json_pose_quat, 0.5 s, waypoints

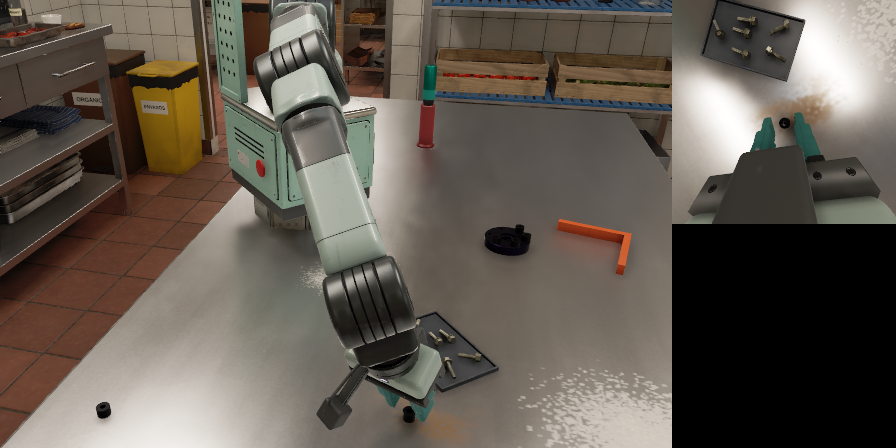R -176 -594 794, 41 17 -90, 39 -92 0, 30. Camera -540 -1012 1318, 47 76 -46, 85 -53 0
{"arm": {"position": [-0.176, -0.594, 0.794], "rotation": [0.045, -0.954, -0.192, -0.224], "gripper": 0.030}}

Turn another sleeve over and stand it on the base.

{"arm": {"position": [-0.178, -0.591, 0.778], "rotation": [-0.001, -0.955, 0.000, -0.297]}}
